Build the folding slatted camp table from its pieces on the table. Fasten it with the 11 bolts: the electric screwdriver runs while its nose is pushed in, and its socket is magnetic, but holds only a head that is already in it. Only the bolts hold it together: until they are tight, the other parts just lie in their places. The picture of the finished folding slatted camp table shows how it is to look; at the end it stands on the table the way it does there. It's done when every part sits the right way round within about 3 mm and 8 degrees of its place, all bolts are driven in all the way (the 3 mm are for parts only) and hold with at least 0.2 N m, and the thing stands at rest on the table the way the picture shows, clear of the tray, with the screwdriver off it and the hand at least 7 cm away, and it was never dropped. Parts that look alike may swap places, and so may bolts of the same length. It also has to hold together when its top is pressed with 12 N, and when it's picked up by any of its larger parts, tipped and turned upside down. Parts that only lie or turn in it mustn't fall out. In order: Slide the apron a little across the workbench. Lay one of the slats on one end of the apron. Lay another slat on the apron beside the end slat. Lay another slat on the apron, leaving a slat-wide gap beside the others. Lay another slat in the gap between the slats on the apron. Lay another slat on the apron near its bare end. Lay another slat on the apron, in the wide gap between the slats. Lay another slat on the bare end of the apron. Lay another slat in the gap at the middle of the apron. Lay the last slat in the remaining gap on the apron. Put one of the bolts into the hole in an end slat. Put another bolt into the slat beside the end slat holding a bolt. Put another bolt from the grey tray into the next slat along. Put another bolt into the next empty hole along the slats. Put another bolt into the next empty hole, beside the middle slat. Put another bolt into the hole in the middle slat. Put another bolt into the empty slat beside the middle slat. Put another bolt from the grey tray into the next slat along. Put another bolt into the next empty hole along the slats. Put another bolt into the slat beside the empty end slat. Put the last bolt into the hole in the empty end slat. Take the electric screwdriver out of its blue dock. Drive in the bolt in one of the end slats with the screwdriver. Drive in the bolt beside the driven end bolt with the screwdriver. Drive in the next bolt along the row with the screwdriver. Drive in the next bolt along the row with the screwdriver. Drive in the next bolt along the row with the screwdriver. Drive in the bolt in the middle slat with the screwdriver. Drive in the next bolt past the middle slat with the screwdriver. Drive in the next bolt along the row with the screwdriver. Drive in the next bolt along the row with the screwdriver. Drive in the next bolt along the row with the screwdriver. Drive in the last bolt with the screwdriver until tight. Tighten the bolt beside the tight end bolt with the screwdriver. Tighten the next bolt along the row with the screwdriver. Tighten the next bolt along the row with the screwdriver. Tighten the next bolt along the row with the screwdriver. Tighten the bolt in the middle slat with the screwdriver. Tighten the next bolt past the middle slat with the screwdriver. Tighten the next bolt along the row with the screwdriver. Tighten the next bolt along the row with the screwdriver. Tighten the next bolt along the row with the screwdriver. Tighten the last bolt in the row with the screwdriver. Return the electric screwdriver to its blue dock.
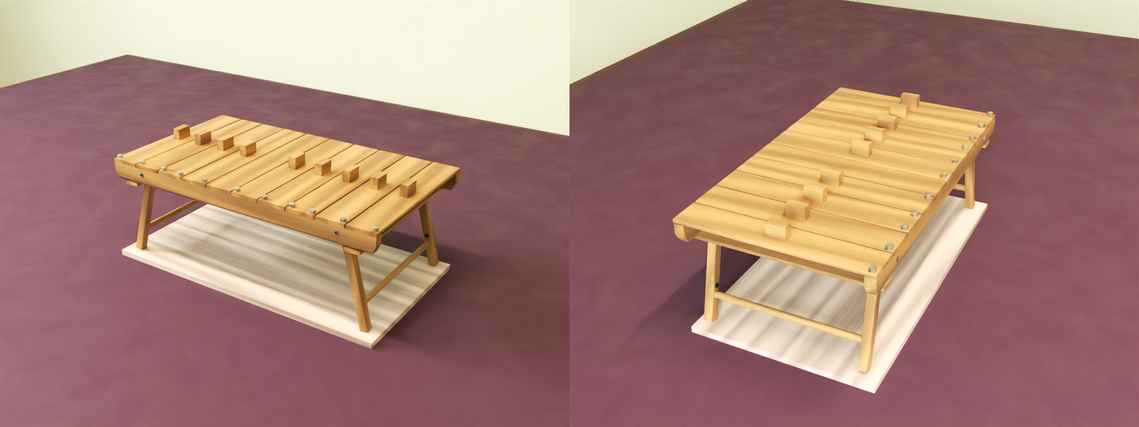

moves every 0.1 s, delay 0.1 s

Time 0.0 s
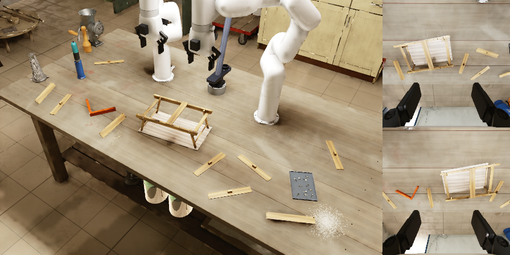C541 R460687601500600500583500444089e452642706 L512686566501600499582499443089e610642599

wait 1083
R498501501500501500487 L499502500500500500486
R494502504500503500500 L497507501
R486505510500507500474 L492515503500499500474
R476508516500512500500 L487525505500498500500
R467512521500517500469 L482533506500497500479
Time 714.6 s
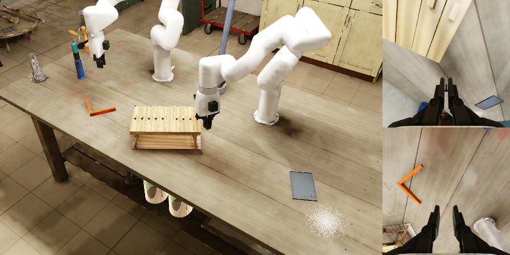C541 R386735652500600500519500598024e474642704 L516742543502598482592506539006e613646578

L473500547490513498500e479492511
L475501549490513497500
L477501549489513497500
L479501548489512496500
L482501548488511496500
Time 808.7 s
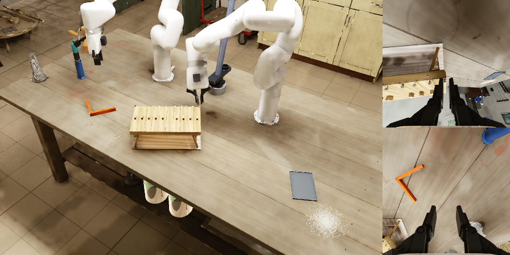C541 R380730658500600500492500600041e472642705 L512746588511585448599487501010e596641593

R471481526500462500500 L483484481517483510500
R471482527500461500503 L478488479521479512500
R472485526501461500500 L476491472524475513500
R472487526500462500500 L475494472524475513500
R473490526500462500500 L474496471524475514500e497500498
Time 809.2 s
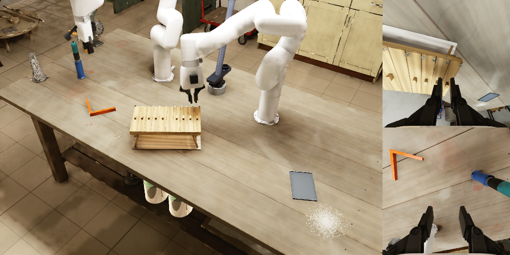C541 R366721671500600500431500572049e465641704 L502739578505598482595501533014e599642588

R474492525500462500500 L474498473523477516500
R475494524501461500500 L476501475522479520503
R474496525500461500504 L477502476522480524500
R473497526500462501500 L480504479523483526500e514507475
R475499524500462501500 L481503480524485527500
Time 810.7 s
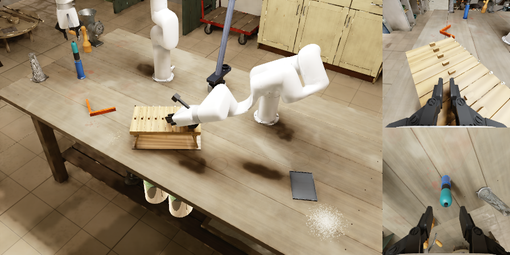C541 R341718693500600500410500457050e447642694 L478746555426550545552499586012e613671544

hold
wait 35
R500501500 L500501500
R500504500 L499503499
R501510500 L499505499
R501516500 L499505499
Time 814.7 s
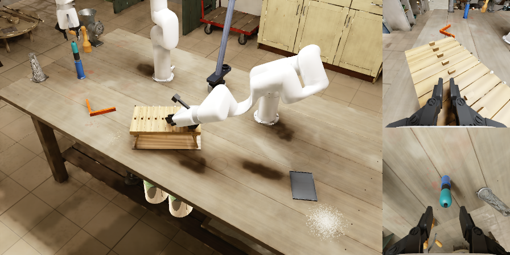C541 R341719693500600500410500457050e447642694 L478747555426550545552499586012e613672543

R500521500
R500525500 L499502500
R501527500500500500494
R501525500
R500521499 L500501500
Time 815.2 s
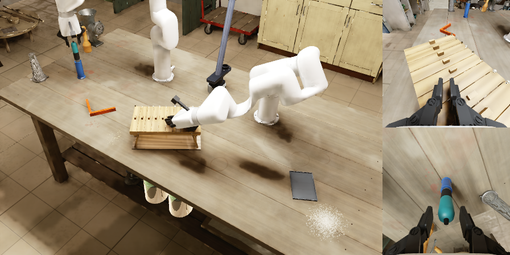C541 R341730693500600500410500457047e445642692 L478748555426550545552499586012e612672542

R501519499
R500512500 L500502500
R500508501 L500502500
R500504500500500500460 L500503500
R500502500500500500460 L500504500
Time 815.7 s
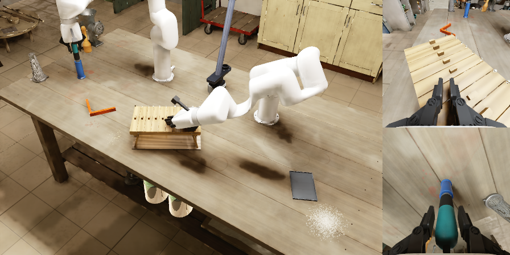C541 R341738693500600500410500457044e443643691 L478748555426550545552500586012e612673542

R500500500500500500460
R500499500500500500460 L500505500
hold
hold
hold
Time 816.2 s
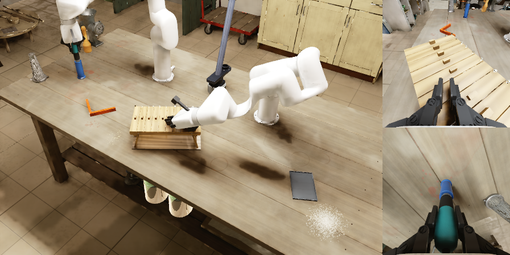C541 R341738693500600500410500457031e443643691 L478748555426550545552500586012e612673542

hold
hold
hold
hold
hold
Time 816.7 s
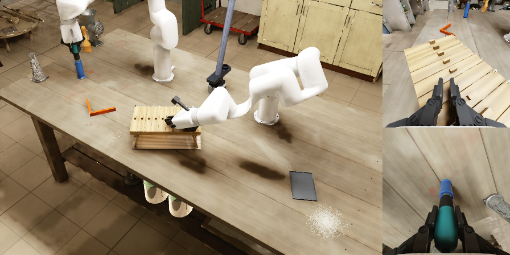C541 R341738693500600500410500457031e443643691 L477748554426549545552500585012e612673542

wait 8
R500496500
R500492500
R500484500
R499477500
R498470500
R499468500
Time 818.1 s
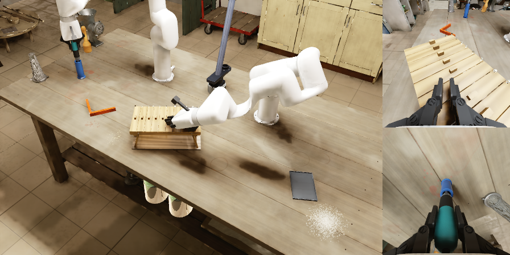C541 R341731693500600500410500457031e446642693 L477748554426549545552500585012e612673542

R500469499
R500468499
R500468500
R501468499500499500500
R504470494500498500500
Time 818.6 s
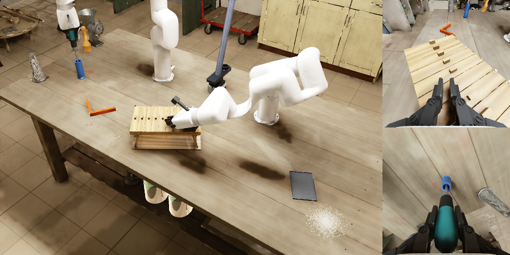C541 R341715693500600500410500457031e448642695 L477748554426550545552500586012e612673542

R510474487500496500500
R518479478500492500500
R525482471500489500500
R530486464500487499500
R533489461500486499500
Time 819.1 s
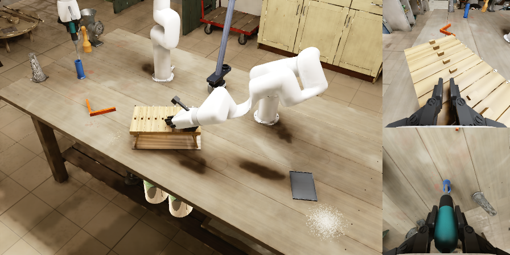C541 R349704683499600500416499446031e457641700 L477748554426549545552500585012e612673542

R535489459500484500500
R536490459500483500500
R537491458500482500500
R537492458500482499500
R536493459500481499500
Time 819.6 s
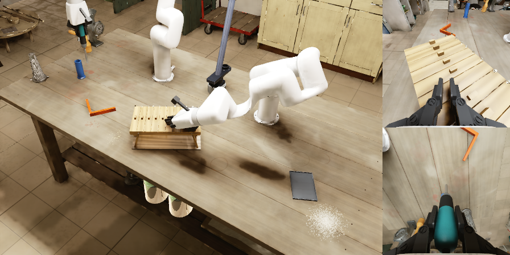C541 R368699662499600500435499424031e466642707 L477748554426549545552500585012e612673542

R535494459500481499500
R536495458500480500500
R536495457500480500500
R537495457500479500500
R536496459500479500500
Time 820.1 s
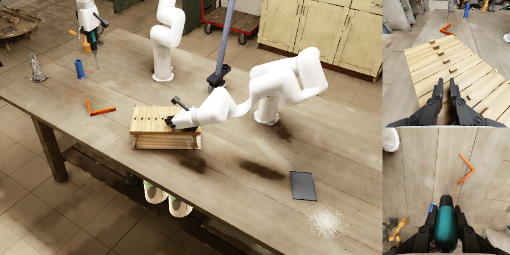C541 R387697641500600500466500406031e468642710 L477748554426549545552500585012e612673542

R535498459500479500500
R536499458500479499500
R536501458500480499500
R536501459499480500500
R537502458499480500500
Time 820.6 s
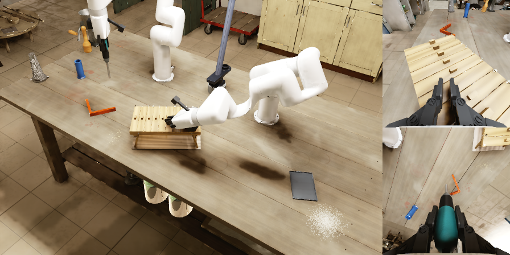C541 R405696620500600500501500400031e465642707 L477748554426549545552500586012e612673542

R536503458500481500500
R535504459500482500500
R537505459500482500500
R535505460499483500500
R534505460499484500500
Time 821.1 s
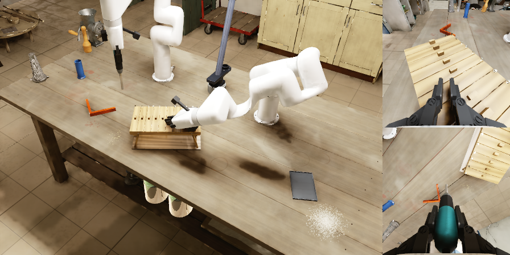C541 R424698599500600500534500406031e461641697 L477748554426549545552500586012e612673542

R529508466500486500500
R523509474500490500500
R514511484500494500500
R508510491499496500500
R502508497
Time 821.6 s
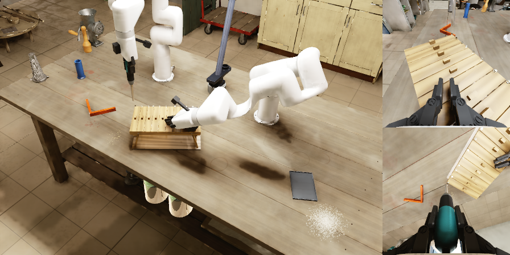C541 R436703585500600500552500414031e460641689 L477748554426549545552500586012e612673542

R500506499
R500502500
hold
hold
hold
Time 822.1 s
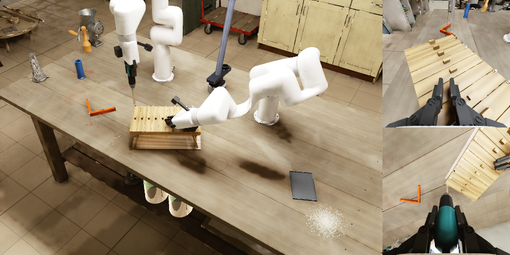C541 R436705585500600499552500415031e460641689 L477748554426549545552500586012e612673542

hold
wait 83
R500500500
R500501500
R501502501
R501503501
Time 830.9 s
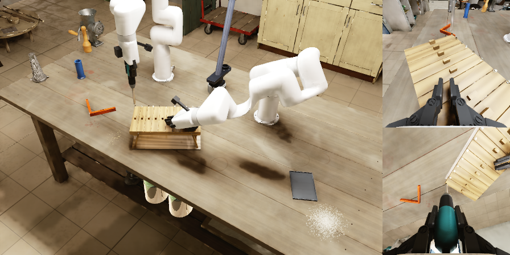C541 R436706585500600500552500415031e460641689 L477748554426549545552500586012e612673542

R501503501
R500504500
R500505500
R500504500
hold
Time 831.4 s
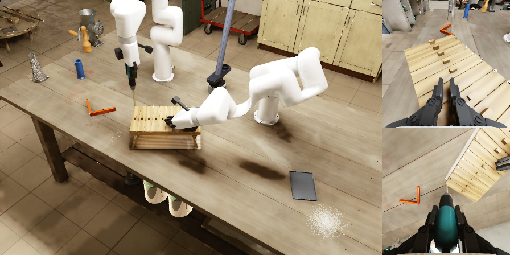C541 R437709585500600500552500415031e460641690 L477748554426549545552500586012e612673542

R500500500
R500500500
hold
R500501500
R500502500
R500503500
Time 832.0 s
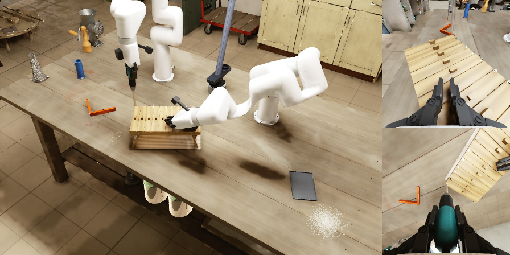C541 R437709585500600499552500415031e460641690 L477748554426549545552500586012e612673542

R500504501
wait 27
R500504501
R501505501
R501507502
R500508502
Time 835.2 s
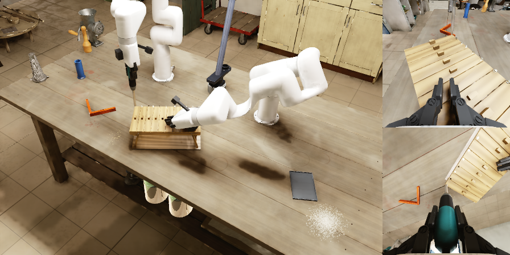C541 R437709585500600499552499415031e460641690 L477748554426549545552500586012e612673542

R500508502
R500509502
hold
hold
hold
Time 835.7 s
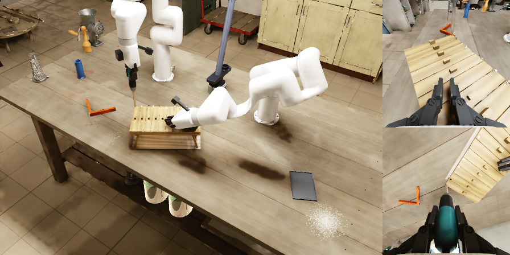C541 R437710585499600499552499415031e460641690 L477748554426549545552500586012e612673542

R501506501
hold
hold
R501506501501500499500
hold
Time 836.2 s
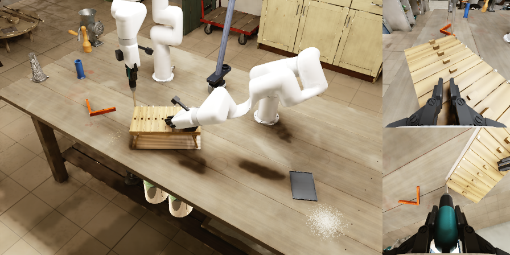C541 R437710585499600499552499415031e460641690 L477748554426549545552500586012e612673542

hold
hold
hold
R501505501
hold
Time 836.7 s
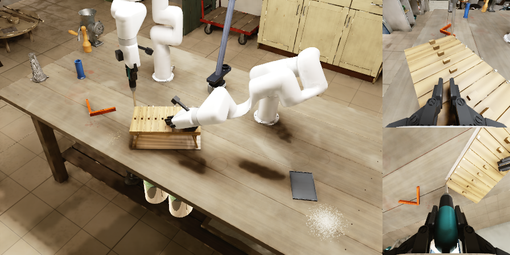C541 R437710585499600499552499415031e460641690 L477748554426549545552500586012e612673542

hold
hold
hold
hold
hold
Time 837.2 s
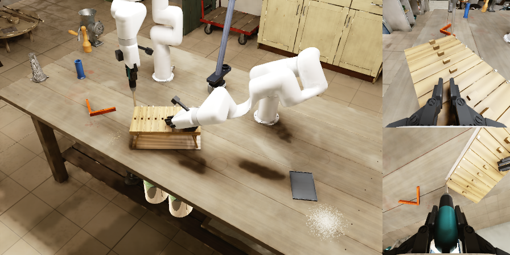C541 R437710585499600499552500415031e460641690 L477748554426549545552500586012e612673542

hold
hold
hold
hold
hold
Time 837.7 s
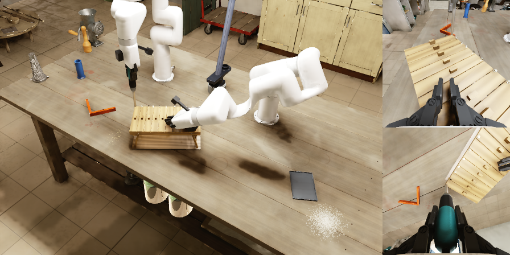C541 R437710585499600499552500415031e460641690 L477748554426549545552500586012e612673542

hold
hold
hold
hold
hold
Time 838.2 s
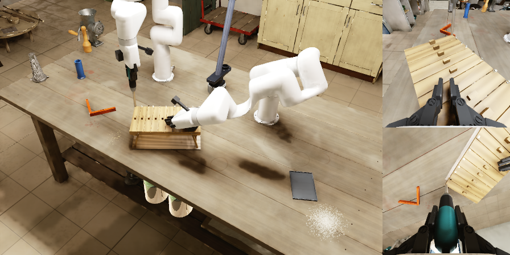C541 R437710585499600499552500415031e460641690 L477748554426549545552500586012e612673542

hold
hold
hold
hold
hold
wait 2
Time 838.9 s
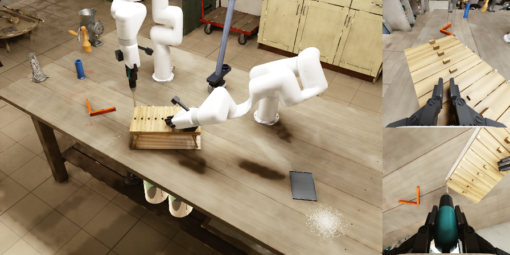C541 R437711585499600499552500415031e460641690 L477748554426549545552500586012e612673542

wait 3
R500502500
R499499500
R499497500
R500495500
R500492499
R501489499
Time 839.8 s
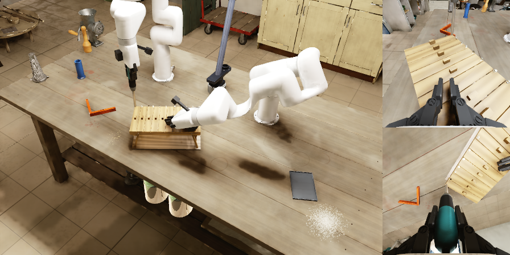C541 R436709585500600499552499415031e460641690 L477748554426549545552500586012e612673542

R507491499
R514494500
R519497499
R518500499
R512504500
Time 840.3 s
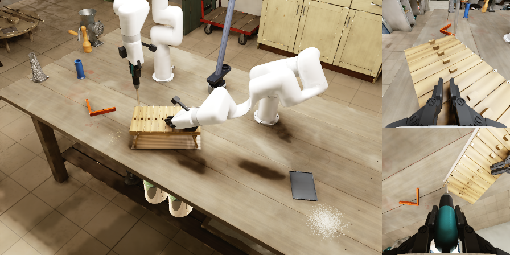C541 R443707585500600500552500415031e461641690 L477748554426549545552500586012e612673542

R506504500
R500503500
R500503500
R500501500
R500501501
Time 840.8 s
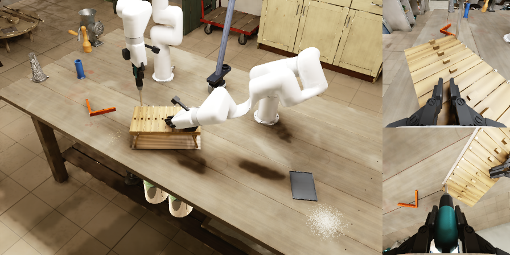C541 R444709585500600500552500415031e461641690 L477748554426549545552500586012e612673542

R500500501
R500501501
R500502500
R500503500
R500504501
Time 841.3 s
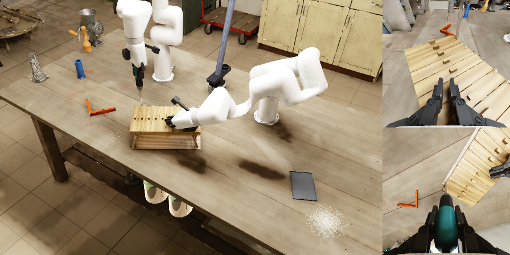C541 R444709585500600500552500415031e461641691 L477748554426549545552500586012e612673542

hold
hold
hold
hold
hold
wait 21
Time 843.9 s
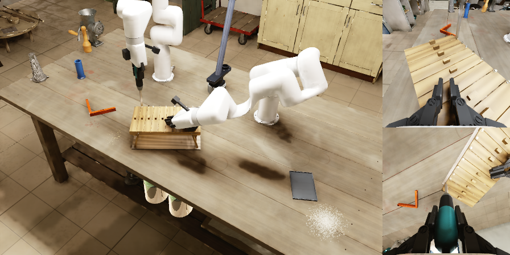C541 R444709585500600499552499415031e461641691 L477748554426549545552500586012e612673542

R500504501
hold
R499505502
R499507502
R499508502
R500509502
